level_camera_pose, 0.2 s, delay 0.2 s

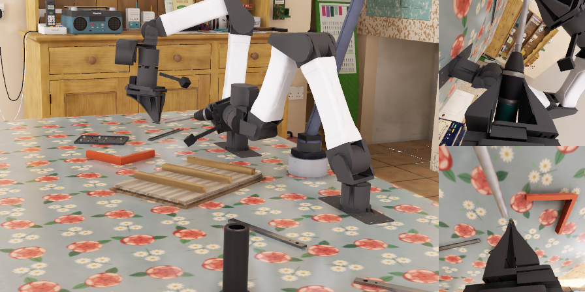R -165 377 1976, -7 99 -7, -43 -10 -90, 1. L -15 346 1916, -20 -3 98, -32 -94 -10, 34. Camera 473, 0 22 98, 100 -2 0
R459594744493599493457490410001 L496587729480497598468406490034

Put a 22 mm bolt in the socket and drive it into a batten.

R462594744492599493458490410000 L496586729480497598468406490024
